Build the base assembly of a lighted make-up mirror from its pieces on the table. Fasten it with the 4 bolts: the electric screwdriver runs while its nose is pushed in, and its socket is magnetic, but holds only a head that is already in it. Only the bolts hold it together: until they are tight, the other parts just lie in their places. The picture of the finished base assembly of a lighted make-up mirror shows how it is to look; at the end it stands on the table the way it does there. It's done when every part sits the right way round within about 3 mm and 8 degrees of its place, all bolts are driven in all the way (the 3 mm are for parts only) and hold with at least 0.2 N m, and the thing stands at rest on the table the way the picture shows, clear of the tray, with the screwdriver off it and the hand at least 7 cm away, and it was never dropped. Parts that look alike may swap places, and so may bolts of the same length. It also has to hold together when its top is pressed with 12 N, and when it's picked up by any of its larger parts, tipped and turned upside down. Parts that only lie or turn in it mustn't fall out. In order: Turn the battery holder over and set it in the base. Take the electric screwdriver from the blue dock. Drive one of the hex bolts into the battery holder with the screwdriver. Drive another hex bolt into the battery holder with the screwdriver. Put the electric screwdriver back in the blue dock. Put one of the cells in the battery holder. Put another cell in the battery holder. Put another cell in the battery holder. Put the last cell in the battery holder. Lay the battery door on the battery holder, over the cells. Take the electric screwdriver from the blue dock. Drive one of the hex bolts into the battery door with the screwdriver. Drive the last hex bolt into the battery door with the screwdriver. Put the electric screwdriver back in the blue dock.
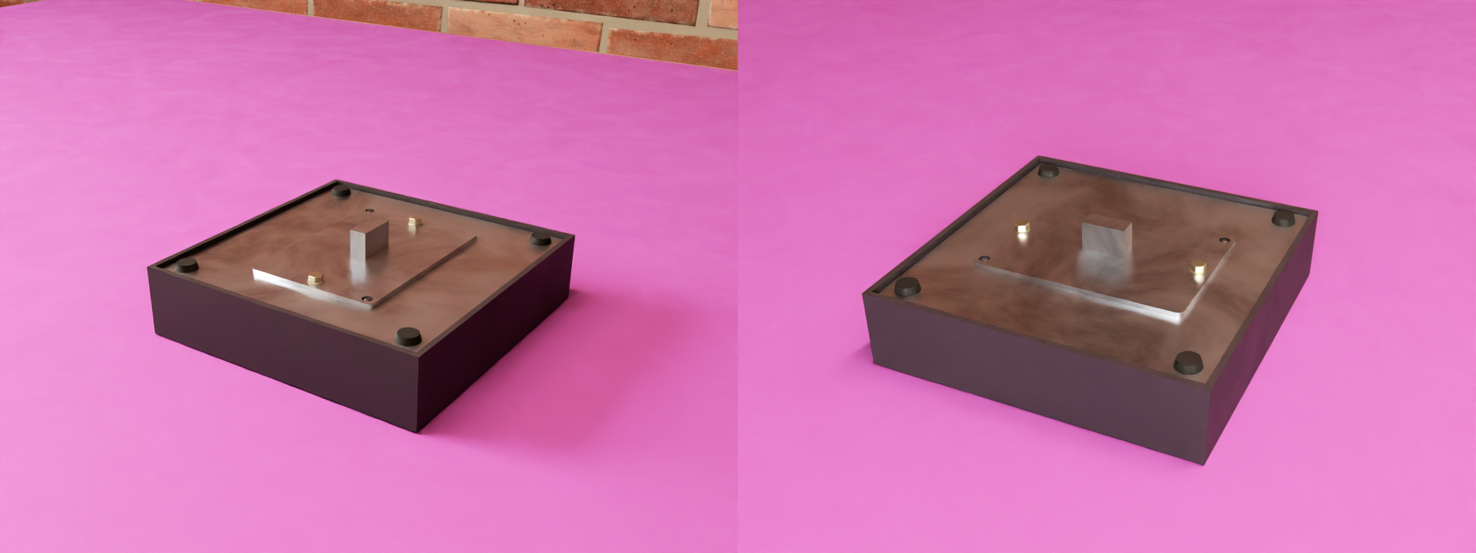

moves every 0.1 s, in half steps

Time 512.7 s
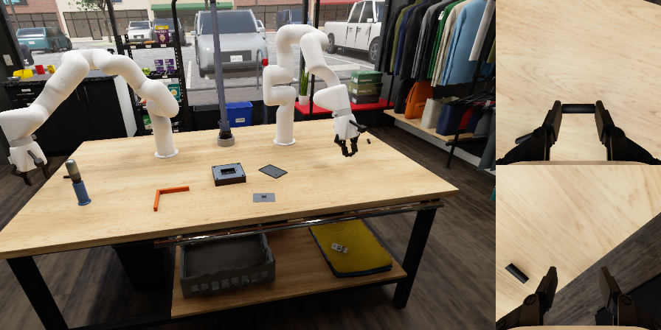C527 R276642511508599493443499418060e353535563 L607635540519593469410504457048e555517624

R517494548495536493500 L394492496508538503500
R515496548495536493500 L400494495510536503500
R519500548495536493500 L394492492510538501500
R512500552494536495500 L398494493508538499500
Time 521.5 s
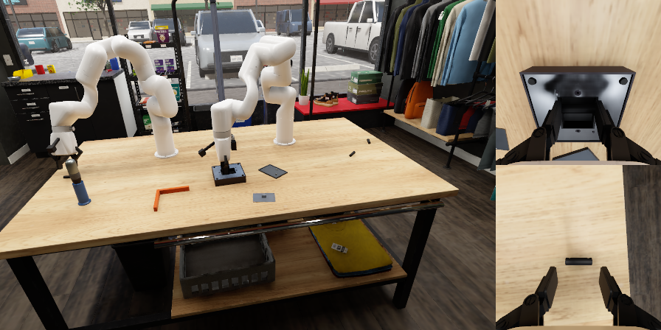C527 R286645544501595469400499496060e364522584 L470647531500600500479500598048e528527595

hold
hold
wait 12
L500500500500500500514
L500500500500500500505
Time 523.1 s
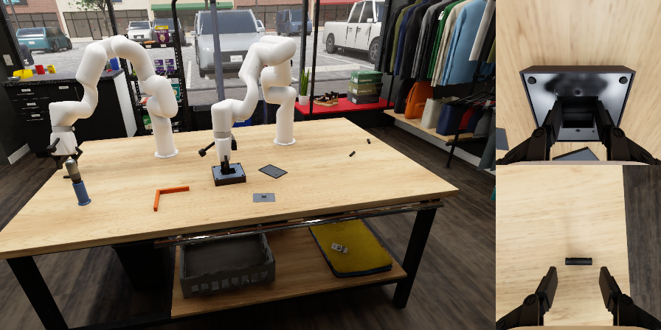C527 R286645544501595469400499496060e364522584 L471647531500600501479500598050e529527595

hold
hold
hold
hold
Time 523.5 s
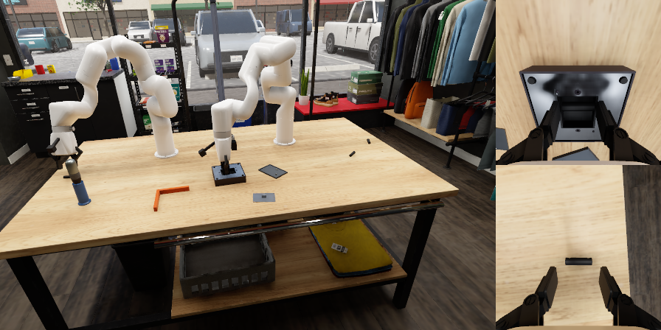C527 R286645544501595469400499496060e364522584 L471647531500600501479500598053e529527595

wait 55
R500500500500500500496
R500508498
R498522496
R501526494
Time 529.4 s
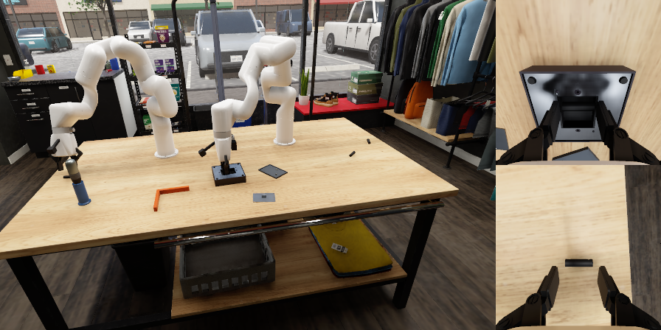C527 R286647543501595469400499496056e362523582 L471647531500600501479500598053e529527595

R501520494
R501516494
R500516496
R500514496
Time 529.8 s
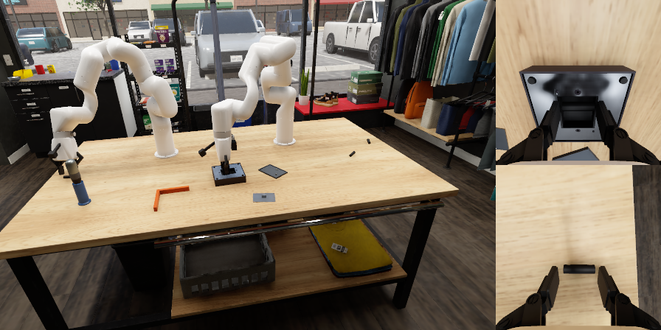C527 R286651542501595469400500496056e360524580 L471647531500600501479500598053e529527595

R499512494
R500510496
hold
hold
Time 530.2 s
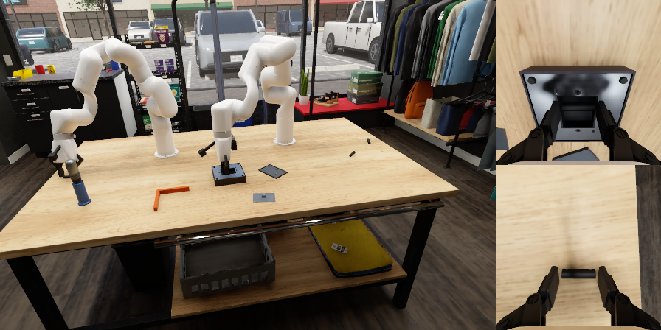C527 R286653541501595469400499496056e359525578 L471647531500600501479500598053e529527595

R502500500
hold
R500500500500500500489
hold
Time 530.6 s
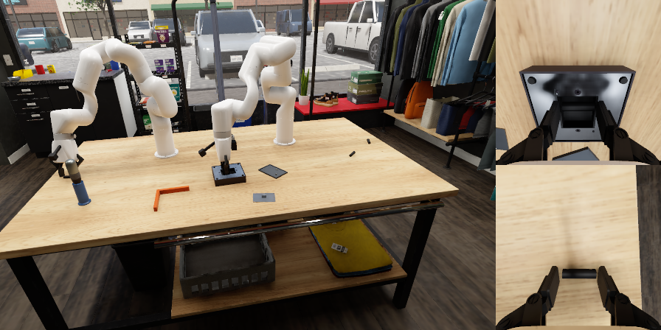C527 R286653541501595468400499496053e359525578 L471647531500600501479500598053e529527595

hold
hold
hold
R502500500500500500496
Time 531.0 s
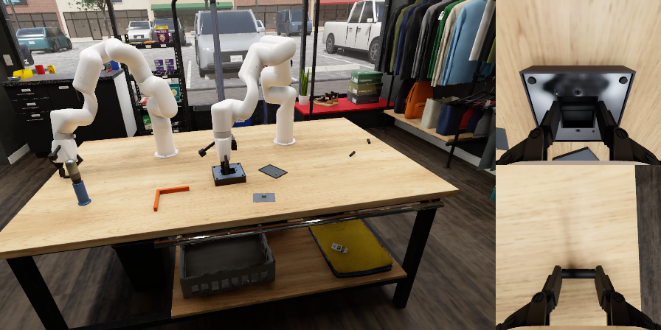C527 R286653541501595468400499496048e359525578 L471647531500600501479500598053e529527595

hold
hold
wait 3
R498492500
R498474500
